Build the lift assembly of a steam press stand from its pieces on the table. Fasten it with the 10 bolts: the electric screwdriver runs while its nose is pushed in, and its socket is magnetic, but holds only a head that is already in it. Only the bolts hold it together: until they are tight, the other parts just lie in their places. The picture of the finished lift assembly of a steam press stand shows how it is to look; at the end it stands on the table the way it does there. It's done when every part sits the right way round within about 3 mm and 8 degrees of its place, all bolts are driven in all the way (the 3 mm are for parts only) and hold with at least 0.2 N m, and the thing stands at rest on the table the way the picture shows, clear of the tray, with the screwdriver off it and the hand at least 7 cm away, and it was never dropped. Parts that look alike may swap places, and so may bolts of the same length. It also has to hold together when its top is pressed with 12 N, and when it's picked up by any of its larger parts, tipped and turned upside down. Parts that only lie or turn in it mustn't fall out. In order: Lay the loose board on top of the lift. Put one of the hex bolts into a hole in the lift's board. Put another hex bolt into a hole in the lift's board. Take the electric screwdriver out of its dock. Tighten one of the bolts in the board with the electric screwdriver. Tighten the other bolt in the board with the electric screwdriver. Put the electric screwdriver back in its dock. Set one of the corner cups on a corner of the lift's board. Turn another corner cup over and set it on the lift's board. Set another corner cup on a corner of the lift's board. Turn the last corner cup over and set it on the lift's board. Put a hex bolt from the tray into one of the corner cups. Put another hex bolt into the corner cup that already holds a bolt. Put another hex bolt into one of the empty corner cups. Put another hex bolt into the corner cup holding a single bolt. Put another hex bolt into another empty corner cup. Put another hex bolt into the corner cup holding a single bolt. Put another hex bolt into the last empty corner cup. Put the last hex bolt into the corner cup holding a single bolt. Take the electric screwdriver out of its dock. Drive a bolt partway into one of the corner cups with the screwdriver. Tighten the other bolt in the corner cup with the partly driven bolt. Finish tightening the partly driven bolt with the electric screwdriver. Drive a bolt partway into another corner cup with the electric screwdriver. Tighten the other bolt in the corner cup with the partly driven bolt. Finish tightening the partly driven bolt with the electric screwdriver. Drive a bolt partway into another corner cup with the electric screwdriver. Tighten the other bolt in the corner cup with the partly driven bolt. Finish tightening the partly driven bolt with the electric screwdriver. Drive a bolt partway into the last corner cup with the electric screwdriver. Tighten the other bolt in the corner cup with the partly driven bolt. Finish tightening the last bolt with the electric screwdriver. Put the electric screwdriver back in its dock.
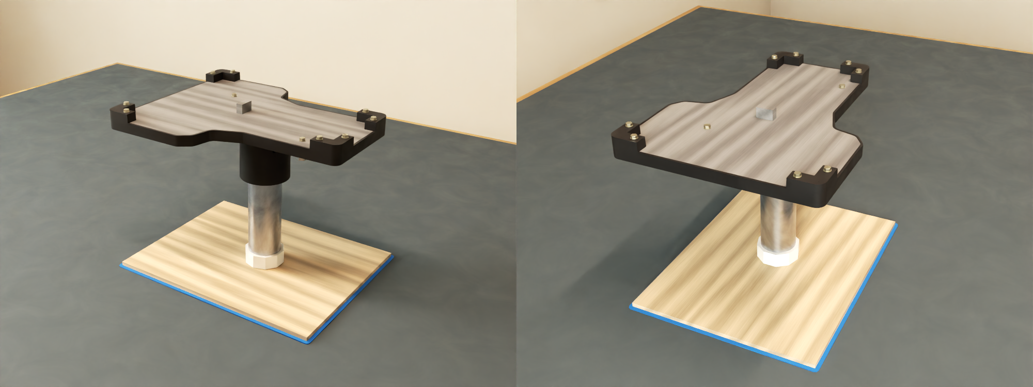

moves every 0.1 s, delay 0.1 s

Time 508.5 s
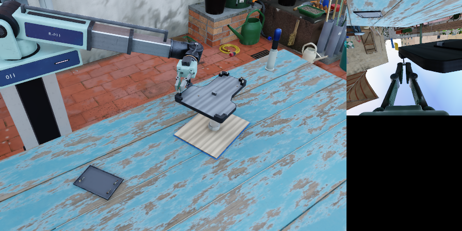C540 R505662488472508404596494471006e496653542

hold
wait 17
R500501501
R500502501
R500503501
R500503500
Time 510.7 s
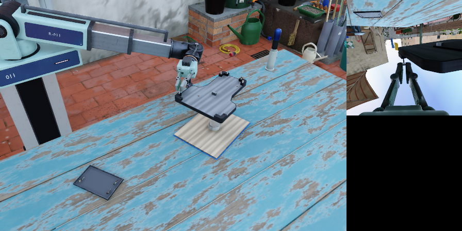C540 R505663488472508404596494471006e496653542

R500503500
R500503499
R500503499
R500503500
R500502500
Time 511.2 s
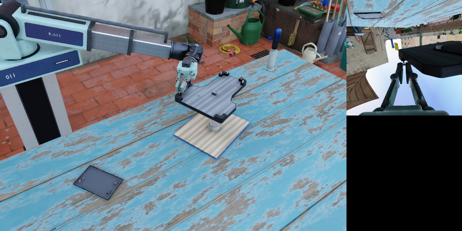C540 R505664488472508404596494471006e496654542

R500502500
hold
hold
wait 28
R500500500500500500515
R500500500500500500506
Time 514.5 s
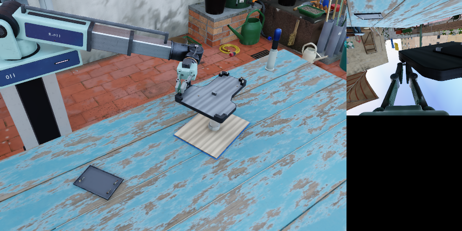C540 R505665488472508404596494471006e496655542

hold
hold
hold
hold
hold
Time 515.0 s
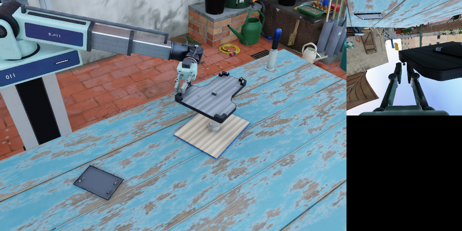C540 R505665488472508404596494471012e496655542

hold
R501500500
R501499501
R501497502
R500494504
R500491505
R497488503502500500500
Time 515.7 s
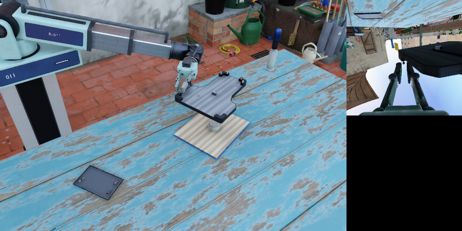C540 R505664489472508404596494471012e497654542

R494485499504501501500
R488487489509501501500
R482492479513502501500
R475497469517502500500
R471502463520503500503
